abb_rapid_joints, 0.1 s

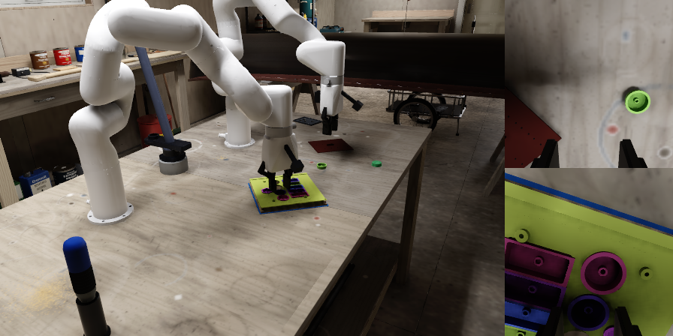R joints 18 21 22 123 -13 38 -100, 435 -14 51, 0 0 -100, -50 -86 0, 39. L joints -4 -6 6 141 1 46 1, 455 318 132, 0 0 -100, 0 -100 0, 46. Camera 950 -951 555, -50 77 -39, 85 53 -4
T_ROB_R: MoveAbsJ [18.2,21.2,22.3,123.4,-13.4,37.8,-100.0], vmax, fine, tool0;
T_ROB_R: g_MoveTo 38.8;
T_ROB_L: MoveAbsJ [-4.0,-6.0,5.8,140.6,0.9,45.5,1.3], vmax, fine, tool0;
T_ROB_L: g_MoveTo 45.8;

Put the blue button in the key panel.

T_ROB_R: MoveAbsJ [14.0,16.5,24.5,126.3,-7.1,36.9,-104.1], vmax, fine, tool0;
T_ROB_L: MoveAbsJ [-1.8,-4.7,8.5,140.6,1.0,44.3,5.9], vmax, fine, tool0;
